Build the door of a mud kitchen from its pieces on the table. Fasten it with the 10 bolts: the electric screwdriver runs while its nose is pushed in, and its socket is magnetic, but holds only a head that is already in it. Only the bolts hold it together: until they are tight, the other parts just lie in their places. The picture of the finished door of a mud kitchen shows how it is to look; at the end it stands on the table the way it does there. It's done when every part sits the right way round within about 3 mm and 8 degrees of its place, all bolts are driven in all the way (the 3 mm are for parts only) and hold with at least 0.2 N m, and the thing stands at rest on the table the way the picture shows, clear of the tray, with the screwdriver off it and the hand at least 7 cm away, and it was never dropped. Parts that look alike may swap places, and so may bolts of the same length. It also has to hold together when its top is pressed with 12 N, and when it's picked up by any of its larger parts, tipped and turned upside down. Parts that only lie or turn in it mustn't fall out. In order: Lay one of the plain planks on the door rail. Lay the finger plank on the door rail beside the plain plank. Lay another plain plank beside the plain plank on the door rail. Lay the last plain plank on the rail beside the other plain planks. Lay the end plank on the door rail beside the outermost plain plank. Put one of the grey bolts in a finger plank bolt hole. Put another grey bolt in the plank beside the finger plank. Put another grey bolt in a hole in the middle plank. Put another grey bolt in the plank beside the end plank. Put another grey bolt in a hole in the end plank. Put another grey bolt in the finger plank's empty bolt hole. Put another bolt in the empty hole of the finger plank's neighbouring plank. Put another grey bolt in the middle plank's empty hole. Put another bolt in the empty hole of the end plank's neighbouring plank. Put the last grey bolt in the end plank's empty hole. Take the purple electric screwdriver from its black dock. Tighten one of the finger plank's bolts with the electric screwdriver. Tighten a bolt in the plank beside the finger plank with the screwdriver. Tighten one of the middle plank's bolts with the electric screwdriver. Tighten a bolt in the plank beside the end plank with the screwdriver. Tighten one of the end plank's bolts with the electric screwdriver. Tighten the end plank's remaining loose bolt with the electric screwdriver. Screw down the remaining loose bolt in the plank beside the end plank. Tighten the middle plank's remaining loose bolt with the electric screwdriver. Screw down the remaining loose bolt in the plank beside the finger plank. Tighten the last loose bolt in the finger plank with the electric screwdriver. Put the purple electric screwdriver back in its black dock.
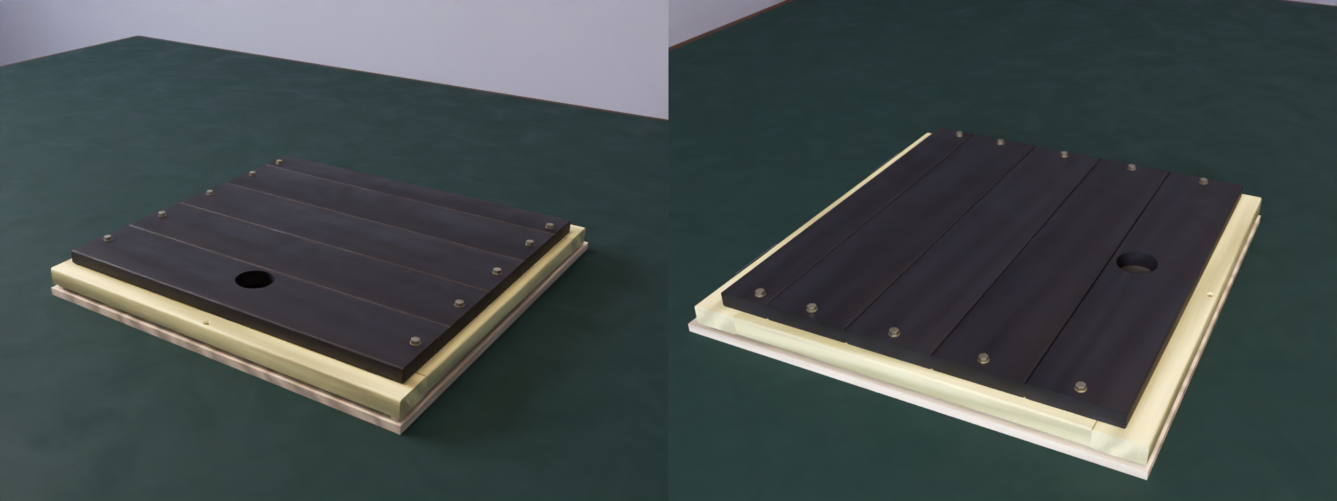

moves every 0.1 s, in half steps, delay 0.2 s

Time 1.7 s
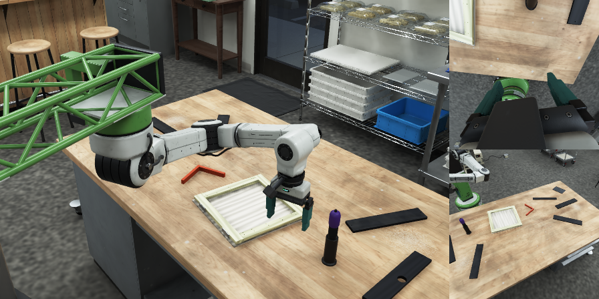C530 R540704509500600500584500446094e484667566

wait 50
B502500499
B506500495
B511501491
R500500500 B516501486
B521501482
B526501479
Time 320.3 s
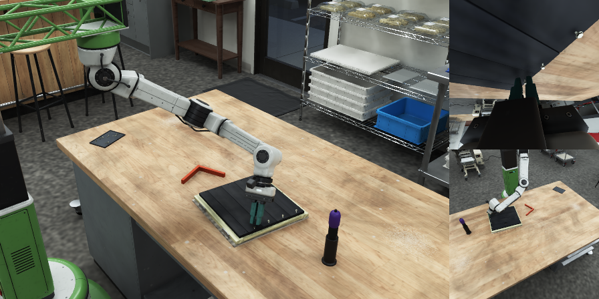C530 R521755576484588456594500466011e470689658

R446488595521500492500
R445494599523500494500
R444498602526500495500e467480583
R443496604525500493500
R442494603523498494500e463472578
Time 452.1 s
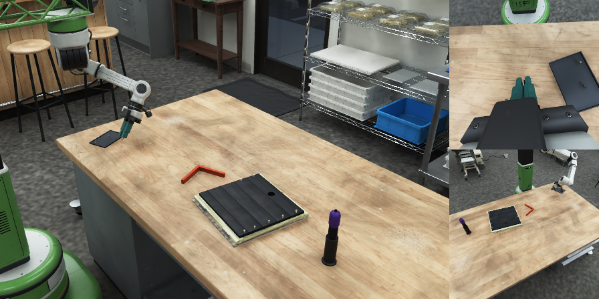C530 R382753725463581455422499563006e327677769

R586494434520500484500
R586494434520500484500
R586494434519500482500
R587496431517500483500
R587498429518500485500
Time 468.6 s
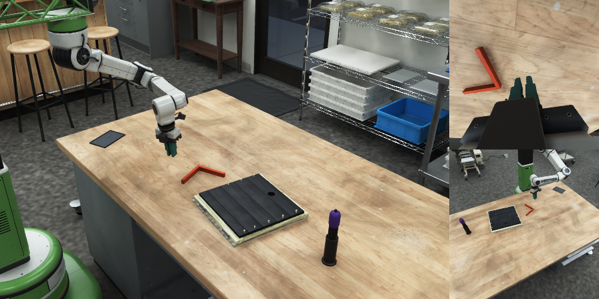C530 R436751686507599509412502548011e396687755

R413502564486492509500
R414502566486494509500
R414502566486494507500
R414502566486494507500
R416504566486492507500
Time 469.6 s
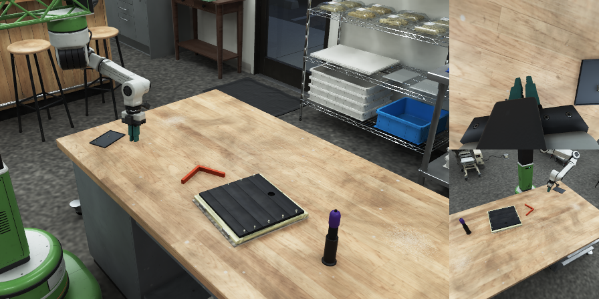C530 R390753720495598483407501536011e327668771

R413512564485494506500
R413508564485494506500
R415506564487494505500
R420506560487494505500
R430504554489494504500
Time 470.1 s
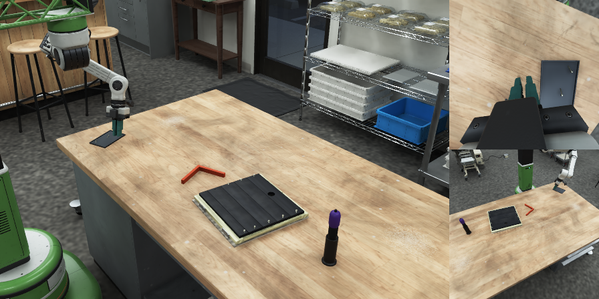C530 R367756737491595470405501530011e302657763

R442504545491496505500e458506467
R458502531493496505500e467518470
R473502519494498502500
R486500509
hold
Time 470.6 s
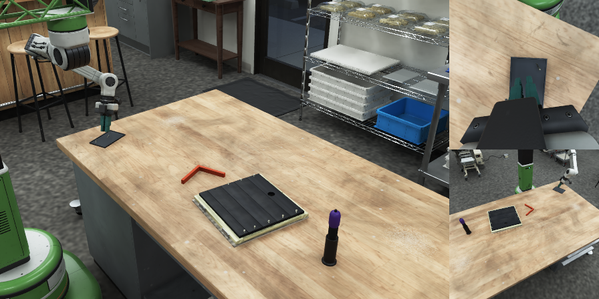C530 R354756748490592461403500526011e292657755

R498500501
hold
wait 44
R501502504493500503500
R500506506485500506500
R502512510477500507500
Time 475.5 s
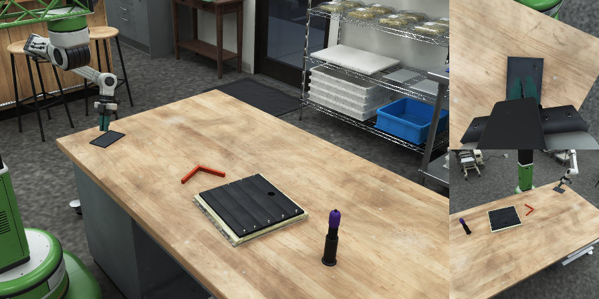C530 R353757748489592461404500526011e292657755

R502514512471500509500e533546515
R504516516467500508500e538562509
R504514516465500509500e541570506
R503512514467500508500e544566505
R506512511469500509500
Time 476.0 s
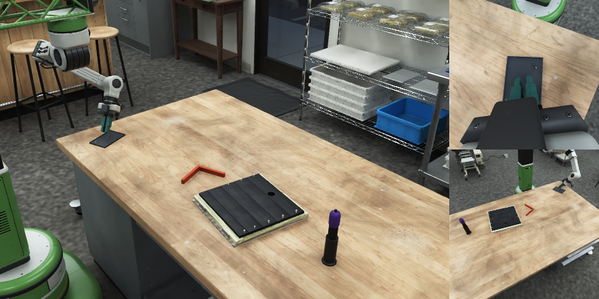C530 R353760752483578440404500526011e302670759

R503510509475500507500
R503510507481502507500
R500510506487502505500
R502512506491500503500
R501514502
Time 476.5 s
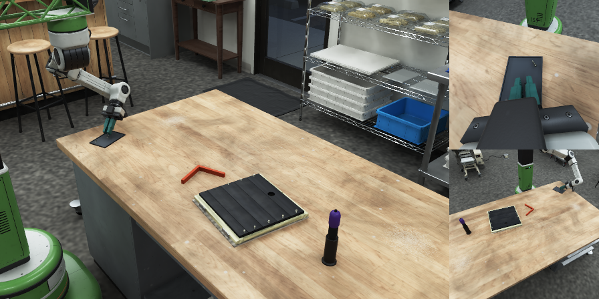C530 R354763754479561424404500527011e311679761

R500512500
R499508498
R500504500
R500502500500500500489
hold
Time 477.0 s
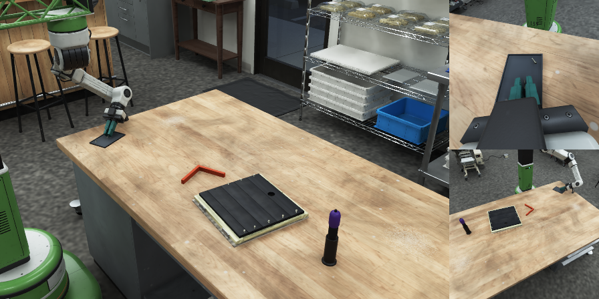C530 R355766755478557421404499527011e315682761

hold
hold
hold
hold
hold
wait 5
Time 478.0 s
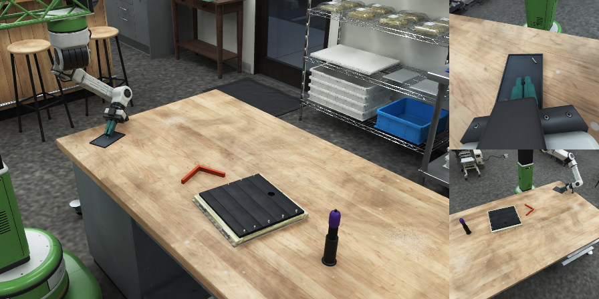C530 R355766755478557421404500526006e315682761

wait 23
R498488501
R500464500
R516448486506500498500
R539450462513500495500e470468500
R557462442518500496500
R566478431519500495500
R573488426521500492500e500500500
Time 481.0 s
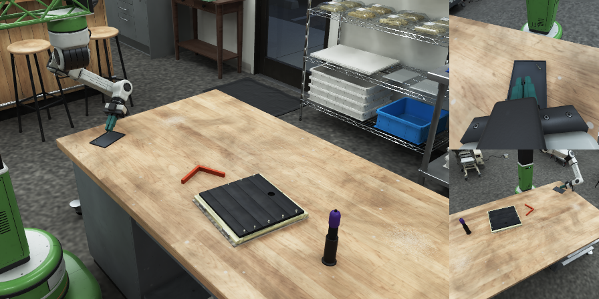C530 R358757751479562424404500527006e310677761

R576492424522500492500
R578494424523498493500
R578496424523498493500
R577494426523500493500e552512519
R579494426523500493500
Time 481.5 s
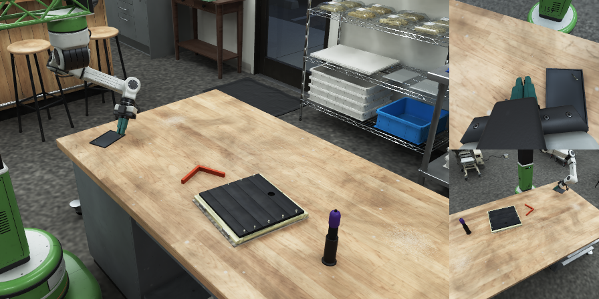C530 R377753732482577438404499527006e312677762

R579492426522500492500
R577488426522500492500
R573490426523500493500
R575494425523498493500
R575496427523498493500
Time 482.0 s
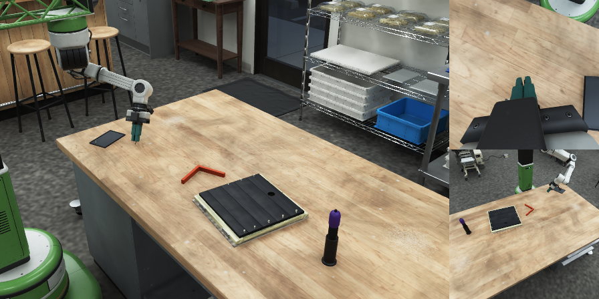C530 R398752713487589456404500527006e330682767

R573496428523500493500
R573496426525500493500
R575496425525500493500
R576496424522500492500
R577498426522500492500
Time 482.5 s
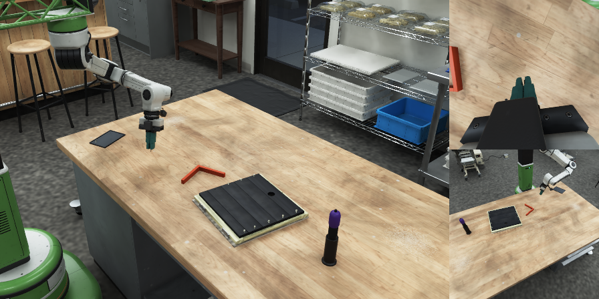C530 R420750691493597479404499526006e372690763

R577498426523500493500
R576500425523500493500
R576502424525500493500
R578502424524500491500e614484400
R579500426522500492500
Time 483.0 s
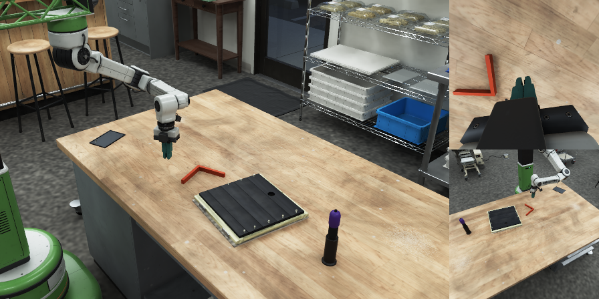C530 R440750671499600500403499526006e407691743

R580500428522500492500
R579500430523500493500
R575500432523502493500
R572500430522502492500
R574498430522500492500e550462372
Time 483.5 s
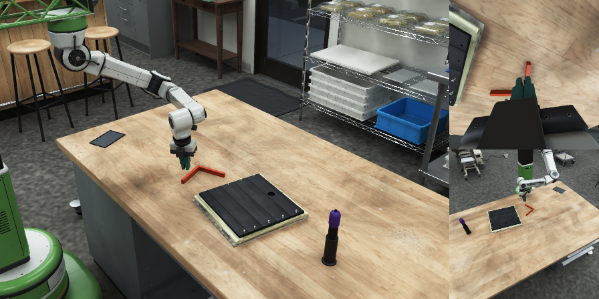C530 R459750654504598519403499526006e427687719

R575498432522500492500
R576496435522502492500
R564506444519502493500
R548516457513500495500
R530524476507500497500
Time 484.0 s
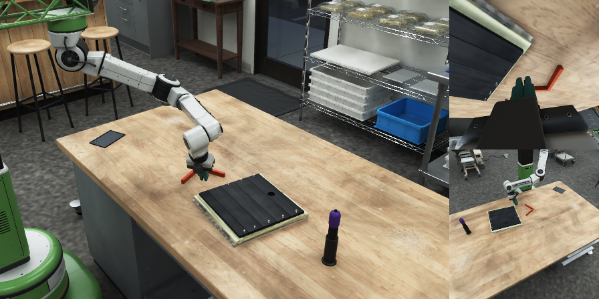C530 R480750633511591541403500526006e438677679

R514522493
R507516502
hold
hold
hold
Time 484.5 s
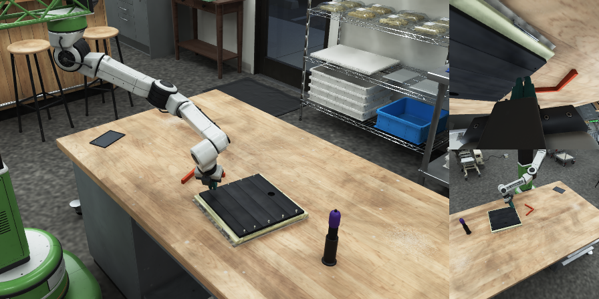C530 R485755629512588545403500526006e437677669

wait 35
R500502504
R501504508
R503506507
R502506506
R500508504
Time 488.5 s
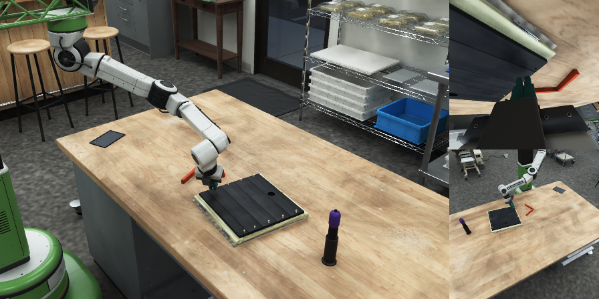C530 R486756630512588545403500526006e437678670

R499508503
R500508500
R502506499
R500506500
R500500500
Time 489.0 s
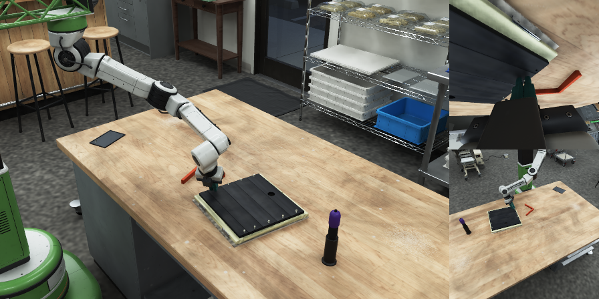C530 R486758630512588545403500526006e436679670

hold
hold
hold
hold
hold
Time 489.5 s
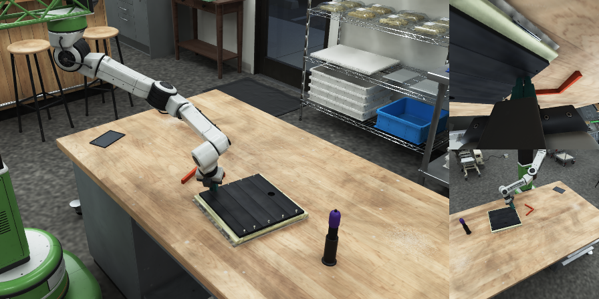C530 R486758630512588545403500526006e436679670

hold
hold
hold
hold
R500502500
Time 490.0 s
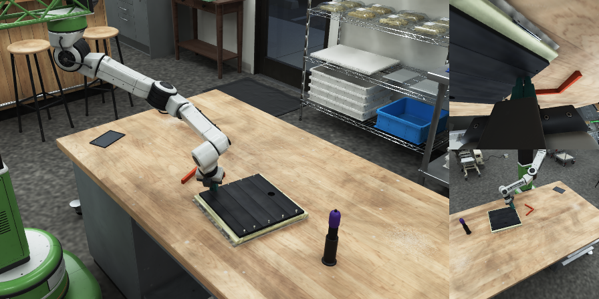C530 R486758630512588545403500526006e436679670

R500504500
hold
R500500500
R500496500
hold
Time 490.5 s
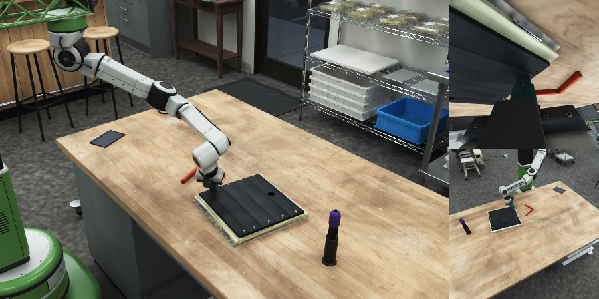C530 R486759630512588545403500526006e436679670

hold
hold
hold
hold
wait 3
R499500498
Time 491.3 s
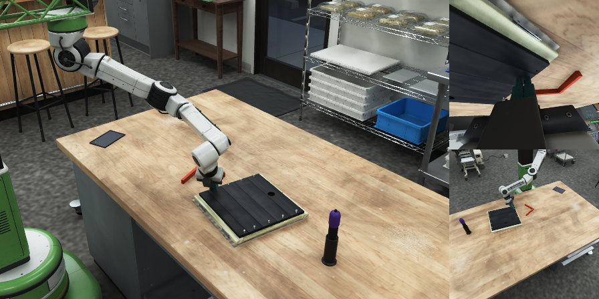C530 R486758630512588545403500526006e436679670

hold
R499502498
R501502497
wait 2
R502498499
hold
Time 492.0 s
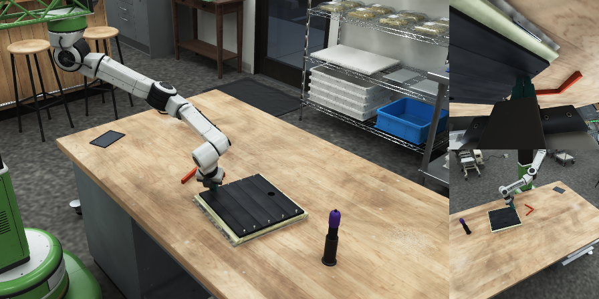C530 R486759630512588546403499526006e436679669

R500498500
R498500501
R497500499
R497498499
hold
R499498498
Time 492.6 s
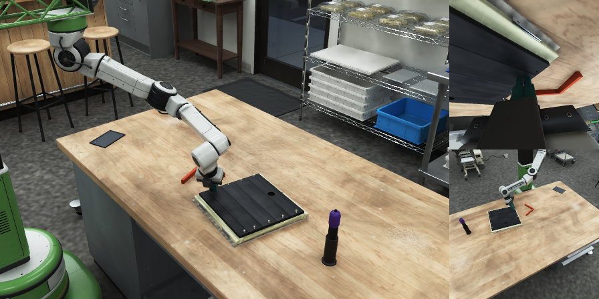C530 R486759630512588545403500526006e436679670

R501498497500500500500
hold
hold
R500500500
hold
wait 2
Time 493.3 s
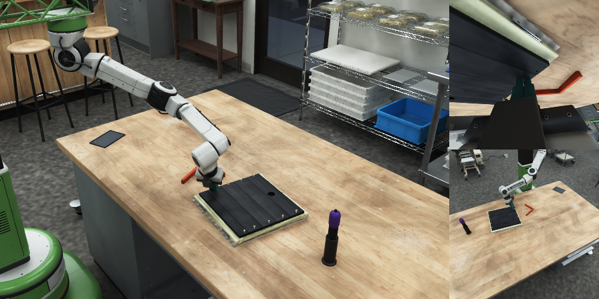C530 R486758630512588545403500526006e436679670

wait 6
R500500500
hold
hold
R500500500500500500515
R500500500500500500505
hold
hold
hold
hold
hold
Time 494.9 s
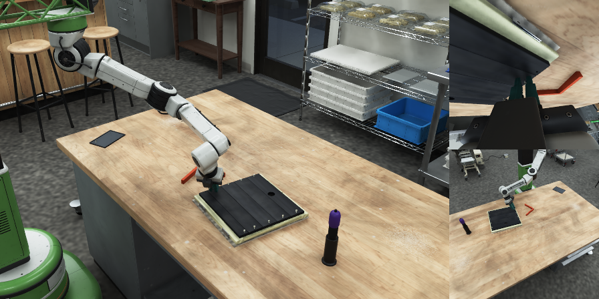C530 R486759630512588545403500526011e436679670

hold
hold
hold
hold
hold
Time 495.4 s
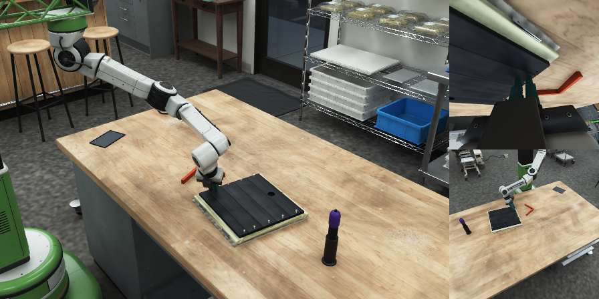C530 R486759630512588545403500526011e436679670

hold
hold
hold
hold
hold
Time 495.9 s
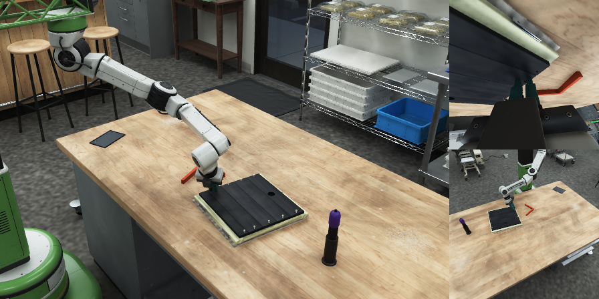C530 R486759630512588545403500526011e436679670

hold
hold
hold
hold
hold
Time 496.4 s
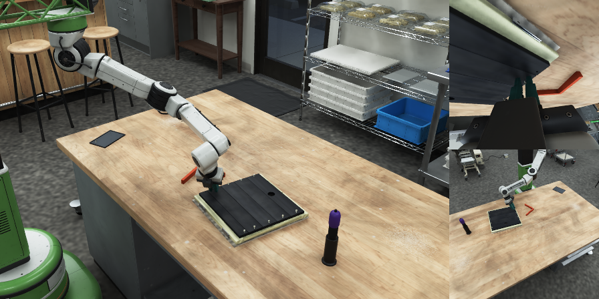C530 R486759630512588545403500526011e436679670

hold
hold
hold
hold
hold
